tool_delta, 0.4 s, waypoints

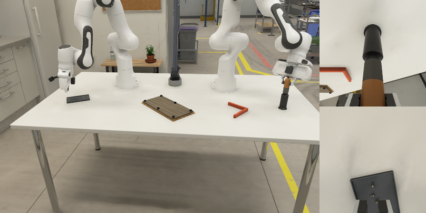R -623 601 1587, -13 99 -1, -10 0 99, 14. L 710 518 1394, -34 89 -32, 68 -1 -73, 30. Camera 1439, -1 42 91, 100 3 0

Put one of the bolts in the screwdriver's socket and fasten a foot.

R495500536501529499500 L500500500501500500470
